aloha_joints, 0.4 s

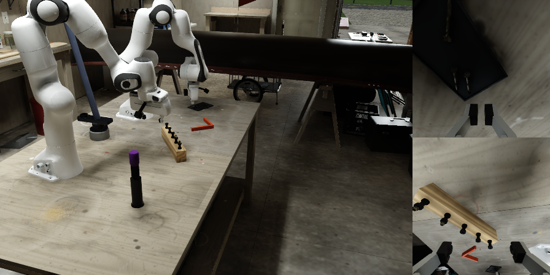R joints 56 -11 -12 161 9 22 -45, 342 -77 936, 3 17 -98, -99 15 0, 80. L joints 28 20 -54 160 67 19 118, 311 580 812, 1 -1 -100, 47 -88 1, 9. Camera 1007 -1458 1511, -26 88 -40, 96 29 2
[0.497, 0.350, -0.943, 2.792, 1.169, 0.325, 2.068, 0.11, 0.980, -0.198, -0.210, 2.809, 0.165, 0.390, -0.790, 1.00]

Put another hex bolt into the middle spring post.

[0.387, 0.436, -0.870, 2.746, 1.261, 0.346, 1.975, 0.12, 0.980, -0.197, -0.210, 2.809, 0.166, 0.391, -0.790, 1.00]
